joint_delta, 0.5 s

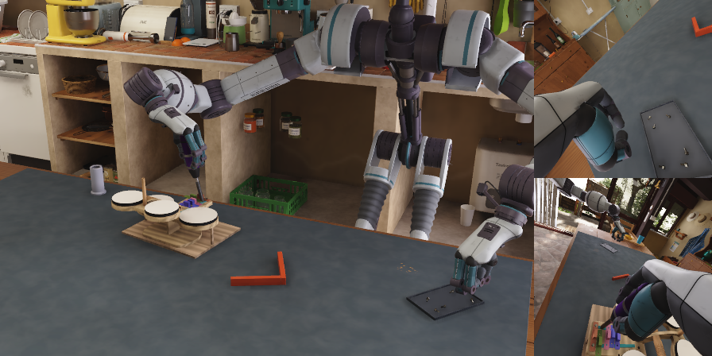R joints 52 60 -7 96 105 -88 -48, 639 -430 953, -6 22 -97, 40 90 18, 25, tips 22 35 153, 34 79 155, 9 81 154. L joints 72 59 -47 96 66 -56 3, 781 362 830, 0 0 -100, -91 42 0, 0, tips 24 -44 134, 27 -72 136, 9 -54 93. Torso joints 421. Base. Camera 2017 472 1547, -84 -41 -37, -44 90 0

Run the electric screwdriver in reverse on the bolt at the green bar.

R536485482470521444433485t501522493i498490497m500488495 L499501500501501501500500t500500500m500500500 B500500500
